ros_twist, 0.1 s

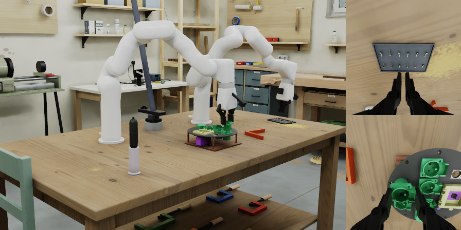R 469 55 122, 1 6 -100, 0 -100 -6, 46. L 375 707 83, -6 -20 -98, 97 -26 0, 7. Camera 1681 -1496 498, -70 69 -18, 70 72 0

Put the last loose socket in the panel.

right_twist: {linear: {x: 0.000, y: 0.008, z: -0.010}, angular: {x: -0.13, y: -0.01, z: -0.01}}
right_gripper: {position: 0.036}
left_twist: {linear: {x: 0.000, y: 0.000, z: 0.000}, angular: {x: 0.00, y: 0.00, z: 0.00}}
left_gripper: {position: 0.009}
